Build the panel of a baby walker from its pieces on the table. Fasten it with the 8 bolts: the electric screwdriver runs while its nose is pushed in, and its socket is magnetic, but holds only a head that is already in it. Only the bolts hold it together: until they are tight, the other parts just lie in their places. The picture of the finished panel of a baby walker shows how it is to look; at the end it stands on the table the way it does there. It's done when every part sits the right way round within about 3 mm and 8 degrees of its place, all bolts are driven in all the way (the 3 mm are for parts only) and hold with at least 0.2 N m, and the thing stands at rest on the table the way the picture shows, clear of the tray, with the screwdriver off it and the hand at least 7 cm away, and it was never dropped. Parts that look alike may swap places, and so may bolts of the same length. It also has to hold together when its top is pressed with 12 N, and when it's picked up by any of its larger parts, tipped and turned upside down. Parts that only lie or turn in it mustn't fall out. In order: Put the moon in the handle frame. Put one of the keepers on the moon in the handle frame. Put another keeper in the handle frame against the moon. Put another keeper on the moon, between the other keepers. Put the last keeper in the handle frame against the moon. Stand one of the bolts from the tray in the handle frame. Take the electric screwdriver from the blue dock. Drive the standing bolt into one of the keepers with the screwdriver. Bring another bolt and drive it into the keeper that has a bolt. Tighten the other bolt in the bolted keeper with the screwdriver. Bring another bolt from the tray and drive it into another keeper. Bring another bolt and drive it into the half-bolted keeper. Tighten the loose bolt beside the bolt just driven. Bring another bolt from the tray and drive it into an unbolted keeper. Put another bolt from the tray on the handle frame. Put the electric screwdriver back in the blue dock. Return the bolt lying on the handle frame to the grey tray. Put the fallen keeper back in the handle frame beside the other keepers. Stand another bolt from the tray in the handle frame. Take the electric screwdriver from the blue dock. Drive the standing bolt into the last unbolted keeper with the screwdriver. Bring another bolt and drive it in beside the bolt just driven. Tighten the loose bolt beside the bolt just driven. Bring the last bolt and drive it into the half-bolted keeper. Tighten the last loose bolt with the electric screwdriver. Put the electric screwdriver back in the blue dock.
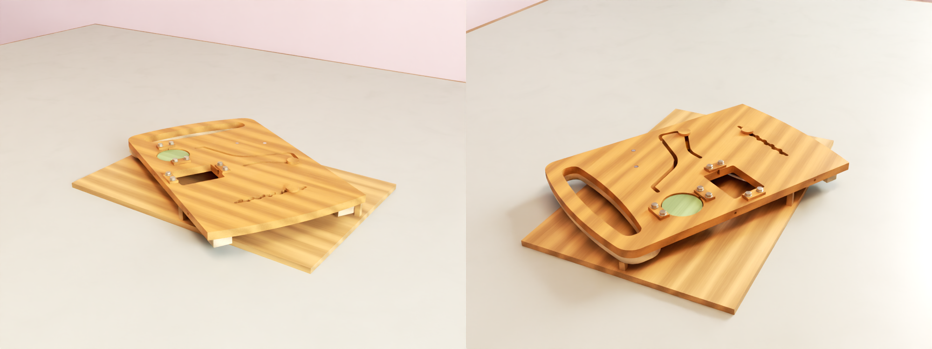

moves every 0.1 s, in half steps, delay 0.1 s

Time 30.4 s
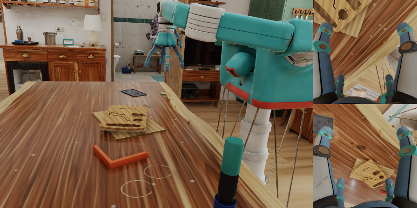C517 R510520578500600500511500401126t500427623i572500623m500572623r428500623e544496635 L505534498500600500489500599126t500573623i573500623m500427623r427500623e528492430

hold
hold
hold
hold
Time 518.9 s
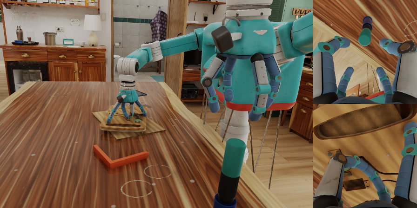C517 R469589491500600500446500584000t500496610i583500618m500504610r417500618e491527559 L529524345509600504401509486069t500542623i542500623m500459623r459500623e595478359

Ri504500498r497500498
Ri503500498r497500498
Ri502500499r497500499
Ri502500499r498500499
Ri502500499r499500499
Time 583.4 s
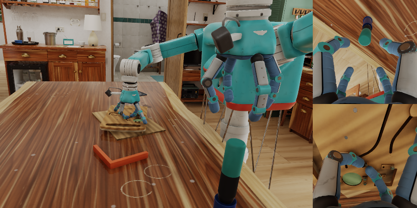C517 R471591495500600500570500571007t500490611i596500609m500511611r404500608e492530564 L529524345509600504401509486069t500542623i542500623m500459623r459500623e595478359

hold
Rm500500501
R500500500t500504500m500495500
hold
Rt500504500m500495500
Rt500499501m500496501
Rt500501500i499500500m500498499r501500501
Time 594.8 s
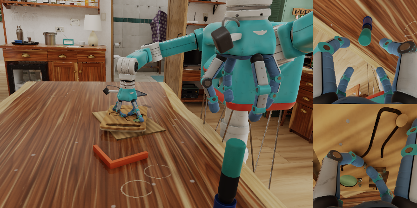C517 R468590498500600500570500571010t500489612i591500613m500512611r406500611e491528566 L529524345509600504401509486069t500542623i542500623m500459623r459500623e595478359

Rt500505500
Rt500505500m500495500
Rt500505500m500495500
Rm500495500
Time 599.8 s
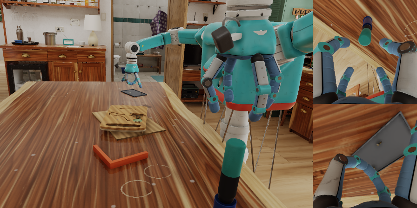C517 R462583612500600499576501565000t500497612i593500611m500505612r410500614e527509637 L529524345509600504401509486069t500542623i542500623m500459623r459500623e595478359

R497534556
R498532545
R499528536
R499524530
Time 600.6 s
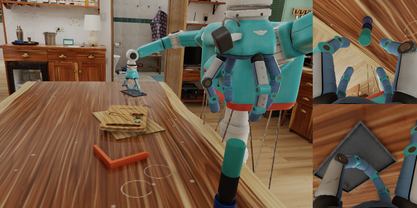C517 R461595628499600500577500564000t500497612i593500611m500505612r410500614e528515638 L529524345509600504401509486069t500542623i542500623m500459623r459500623e595478359

R501498502
hold
hold
hold
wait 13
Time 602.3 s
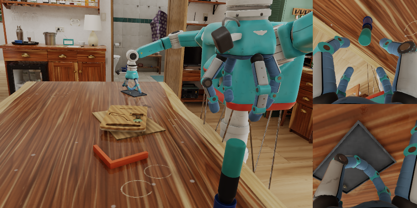C517 R461595628499600500577500564000t500497612i593500611m500505612r410500614e528515638 L529524345509600504401509486069t500542623i542500623m500459623r459500623e595478359

hold
hold
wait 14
R500500500
R500502500
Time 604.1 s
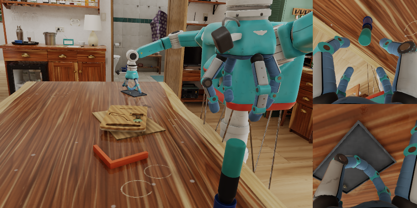C517 R461595628499600500577500564000t500497612i593500611m500505612r410500614e528515638 L529524345509600504401509486069t500542623i542500623m500459623r459500623e595478359

R502504499
R502502499
R500500500
R500498500498502501500
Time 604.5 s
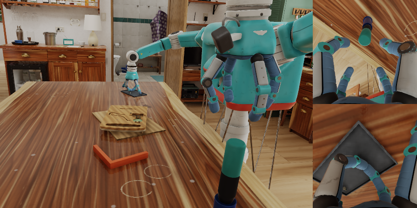C517 R461596628500600500577500564000t500497612i593500611m500505612r410500614e528515637 L529524345509600504401509486069t500542623i542500623m500459623r459500623e595478359

R500498500
R500498500500500500500m500498499
Rt500501500m500499500
R502496499t500499500m500501500
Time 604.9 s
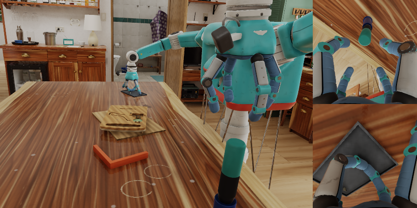C517 R461596628500600500577501564000t500497612i593500611m500505612r410500614e528516637 L529524345509600504401509486069t500542623i542500623m500459623r459500623e595478359

Rt500497500m500502500
Rt500496500m500504500
Rt500495500m500505500
Rt500492500i502500499m500507500r497500498
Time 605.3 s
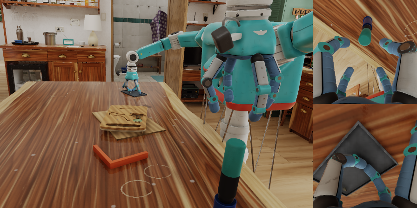C517 R461596628499600500577501564002t500493612i593500611m500508612r410500614e528516637 L529524345509600504401509486069t500542623i542500623m500459623r459500623e595478359

Rt500493499i502500498r496500496
Rt500496499i503500498m500504499r496500496
Ri503500497r496500497
hold
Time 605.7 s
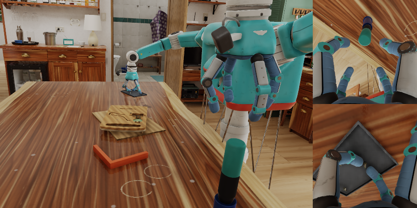C517 R461596628500600500577501564013t500486611i594500611m500513611r406500610e528516637 L529524345509600504401509486069t500542623i542500623m500459623r459500623e595478359

hold
hold
hold
hold
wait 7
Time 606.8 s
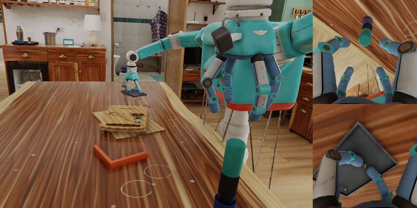C517 R461596628499600500577501564014t500486611i596500608m500514611r404500609e528516637 L529524345509600504401509486069t500542623i542500623m500459623r459500623e595478359

hold
hold
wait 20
Rt500496500m500504500
R499498498
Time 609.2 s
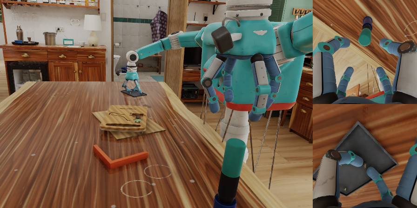C517 R461596628499600500577501564014t500486611i596500608m500514611r404500609e528516637 L529524345509600504401509486069t500542623i542500623m500459623r459500623e595478359

R497500497
R494500496
R494498494
R494496494
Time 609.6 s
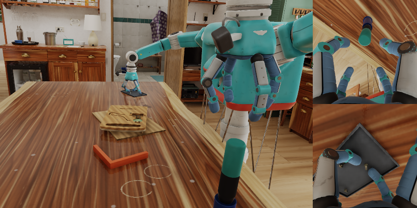C517 R460597628499600500577501564022t500483611i596500608m500518611r404500609e527516637 L529524345509600504401509486069t500542623i542500623m500459623r459500623e595478359

R494496496
R494496496
R494496494
R496496493
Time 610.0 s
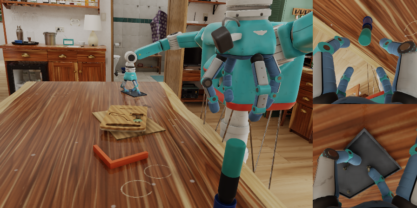C517 R459597626500600500577500564022t500483611i596500608m500518611r404500609e526517636 L529524345509600504401509486069t500542623i542500623m500459623r459500623e595478359

R496494495
R499488498
R507480502
R517470501
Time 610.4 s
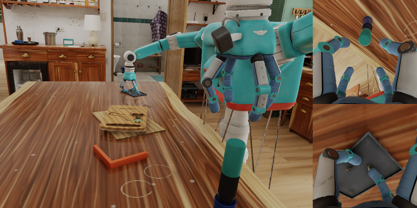C517 R458595625500600500577500564022t500483611i596500608m500518611r404500609e526516636 L529524345509600504401509486069t500542623i542500623m500459623r459500623e595478359

R523468501
R521470501
R515476501
R509484501
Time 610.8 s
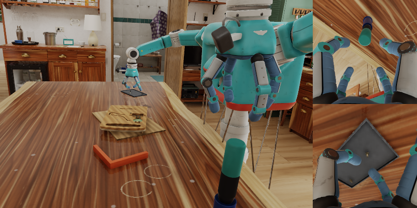C517 R462590626499600500577501564022t500483611i596500608m500518611r404500609e529512638 L529524345509600504401509486069t500542623i542500623m500459623r459500623e595478359

hold
hold
hold
hold
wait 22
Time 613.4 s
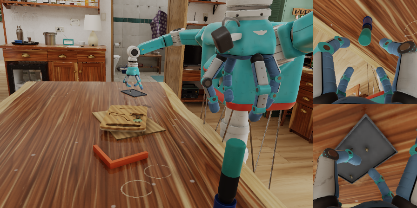C517 R463589626499600500577501564022t500483611i596500608m500518611r404500609e530511639 L529524345509600504401509486069t500542623i542500623m500459623r459500623e595478359

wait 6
R499500498t500505500m500495500
R497506492
R494512489t500505500m500495500
R496516495t500504500m500495500
R500518500t500504500m500495500
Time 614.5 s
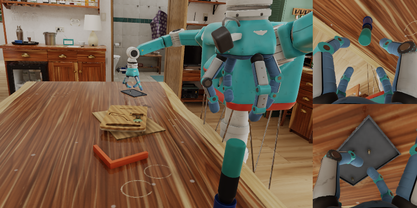C517 R462591624500600500577501564013t500487611i596500608m500514611r404500609e529512638 L529524345509600504401509486069t500542623i542500623m500459623r459500623e595478359

R501518502t500504500m500495500
R500514500t500504500m500495500
R502510499t500505500m500495500
R500506500t500505500m500495500
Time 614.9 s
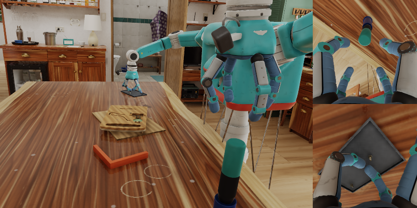C517 R462595624499600500577501564003t500492611i596500608m500508611r404500609e528515637 L529524345509600504401509486069t500542623i542500623m500459623r459500623e595478359

R497500503t500501499i499500501m500498498
R494496508t500501499i497500503m500497498r502500502
R493494511t500502499m500496498r503500502
R492496513i496500504r503500502
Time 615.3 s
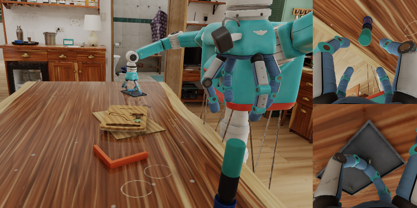C517 R461596625500600500577500564000t500495611i596500609m500506611r404500609e528516637 L529524345509600504401509486069t500542623i542500623m500459623r459500623e595478359

R490498514i498500502r502500502
R490498514r503500502
R490496514
R492490509
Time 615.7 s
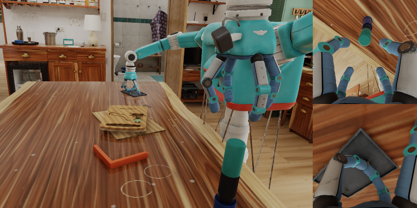C517 R459596628500600500577500564000t500496611i592500612m500504611r407500612e526517636 L529524345509600504401509486069t500542623i542500623m500459623r459500623e595478359

R495484504t500500499i502500498m500500499r498500499
R500476500t500495500i503500497m500505500r495500497
R506472494t500494500i503500497m500506500r495500496
R513470487i502500498r497500497
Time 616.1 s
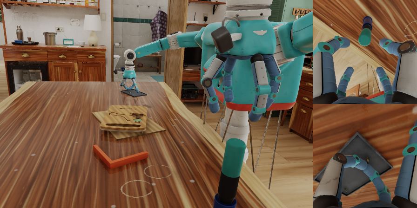C517 R458594629500600500577501564000t500495611i592500612m500505611r407500611e526516636 L529524345509600504401509486069t500542623i542500623m500459623r459500623e595478359

R516470484t500497500
R512474485i504500496m500502500r497500497
R508484491
R505492496
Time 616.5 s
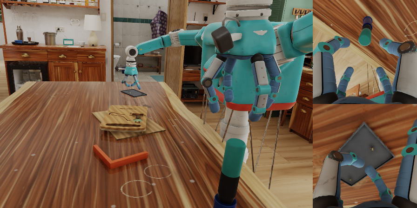C517 R460588626499600500577501564007t500489611i591500613m500510611r407500611e529512638 L529524345509600504401509486069t500542623i542500623m500459623r459500623e595478359

hold
R502496499
hold
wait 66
R497498503500498500500t500501500m500499500r498500498
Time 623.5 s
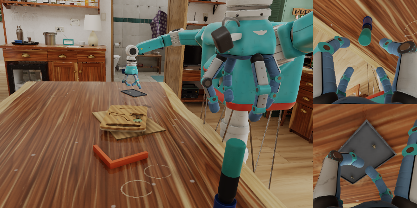C517 R461587626499600500577501564008t500489611i592500612m500511611r406500611e529511638 L529524345509600504401509486069t500542623i542500623m500459623r459500623e595478359

R490500509500492500500
R480504517500484500500m500499499
R468508525500476500500t500501499i503500498m500498499r498500499
R464512531500472500500t500501499i502500498m500498499r499500499
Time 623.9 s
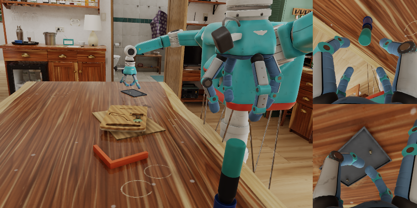C517 R457589628500600500571500570006t500490611i592500612m500510611r407500611e527513637 L529524345509600504401509486069t500542623i542500623m500459623r459500623e595478359

R462514532500470500500i501500499
R467516528500472500500i499500500r501500501
R475518521501478502500i497500502r503500502
R484520514501486502500i497500502
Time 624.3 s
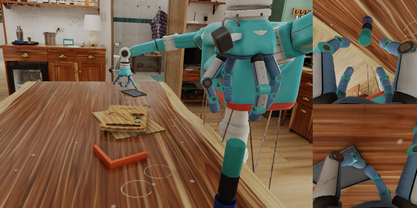C517 R450593635500600499555501584004t500491610i592500611m500508610r406500611e520518631 L529524345509600504401509486069t500542623i542500623m500459623r459500623e595478359

R492516507i498500502r502500501
R496508501500498500500r501500501
R500502500
R507498496
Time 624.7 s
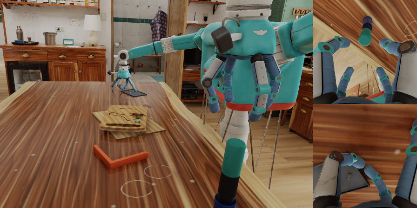C517 R448596636500600499551501586004t500491610i590500613m500508610r409500613e517522628 L529524345509600504401509486069t500542623i542500623m500459623r459500623e595478359

R522496489
R542496480
R565496466
R568490463
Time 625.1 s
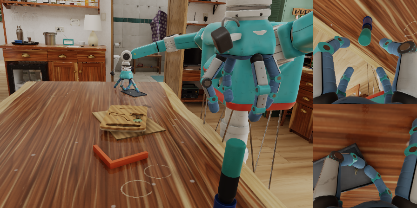C517 R456596631500600499551501586004t500491610i590500614m500508610r410500614e525518635 L529524345509600504401509486069t500542623i542500623m500459623r459500623e594478359

R546476474500500500500
R519466487
R503462497i502500498m500501500r498500498 L500498500
R496464501t500499501i505500496m500502501r495500496
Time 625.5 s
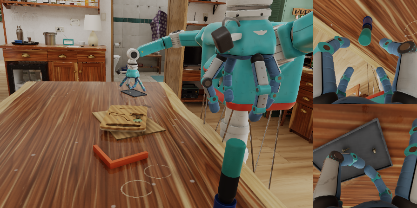C517 R462591628499600500551501586004t500491610i590500614m500508610r410500613e530513639 L529524345509600504401509486069t500542623i542500623m500459623r459500623e594478359

R499468503i506500495r494500495
R500476500m500502501
hold
Rt500499500
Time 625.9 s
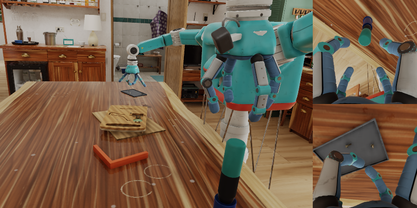C517 R462586628500600499551501586007t500490611i596500609m500510611r405500609e530511639 L529524345509600504401509486069t500542623i542500623m500459623r459500623e594478359

hold
hold
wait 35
R499500503500494500500t500498500m500502500
R493506504500482500500
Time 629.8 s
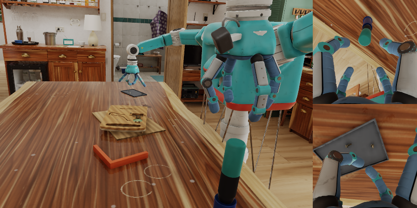C517 R462586628500600499550501587008t500489611i596500609m500511611r405500610e530511639 L529524345509600504401509486069t500542623i542500623m500459623r459500623e595478359

R485514505500466500500t500495500m500505500
R478520505500450500500
R481524506500452500500t500496500m500505500
R487524504500466500500
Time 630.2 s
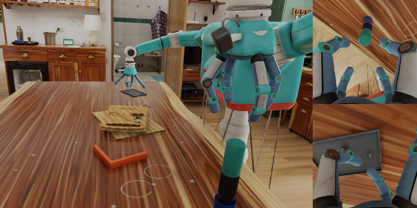C517 R458591629500600499520501598018t500484611i596500609m500516611r405500610e526515636 L529524345509600504401509486069t500542623i542500623m500459623r459500623e595478359

R492520503500480500500
R496512501
R500506500
hold
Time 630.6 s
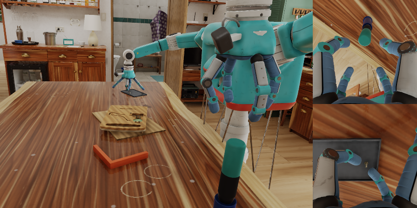C517 R456595630501600499511501599021t500483611i596500609m500518611r405500610e525518635 L529524345509600504401509486069t500542623i542500623m500459623r459500623e595478359

hold
hold
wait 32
R502494499
R504494499
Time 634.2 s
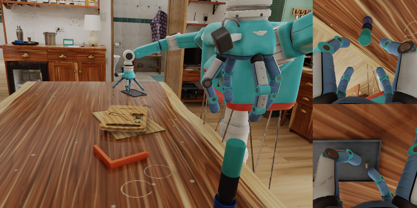C517 R456595629501600499511501599021t500483611i596500609m500518611r405500610e525518635 L529524345509600504401509486069t500542623i542500623m500459623r459500623e595478359

Re501490502
R501496497
R500496487
R499496477
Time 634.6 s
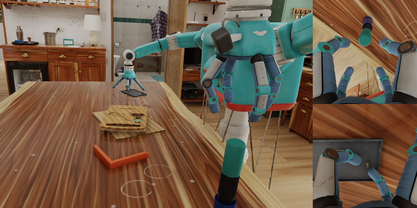C517 R457595629501600499511501599021t500483611i596500609m500518611r405500610e524517635 L529524345509600504401509486069t500542623i542500623m500459623r459500623e594478359

R499496477
R499496484
R501498489
R501496497
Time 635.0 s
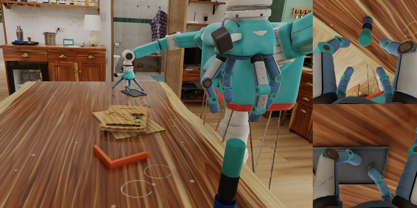C517 R456595624501600499511501599021t500483611i596500609m500518611r405500610e524517634 L529524345509600504401509486069t500542623i542500623m500459623r459500623e594478359

R501486502
R502476506t500503500m500497500
R510470511t500503499i499500501m500497499r499500499
R516468518t500503499i495500504m500496498r502500501
